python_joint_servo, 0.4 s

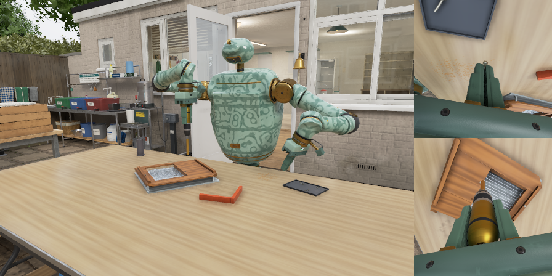R joints 110 14 -84 83 -125 123 108, 517 -32 1027, 0 -1 -100, 98 17 0, 30. L joints 1 63 8 118 124 -108 -47, 367 345 841, -1 -45 -89, 97 -24 11, 2. Torso joints 258. Base. Camera 1456 730 1182, -80 -56 -19, -57 82 -2
right.servo_j([1.920, 0.242, -1.468, 1.456, -2.190, 2.155, 1.882])
right.gripper.move(0.030)
left.servo_j([0.009, 1.104, 0.133, 2.065, 2.163, -1.877, -0.826])
left.gripper.move(0.002)
torso.move(0.258)
base.move(0.000, 0.000, 0.000)

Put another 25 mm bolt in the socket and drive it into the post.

right.servo_j([1.937, 0.168, -1.417, 1.550, -2.179, 2.200, 2.032])
right.gripper.move(0.018)
left.servo_j([0.032, 1.121, 0.048, 2.071, 2.204, -1.702, -0.396])
left.gripper.move(0.000)
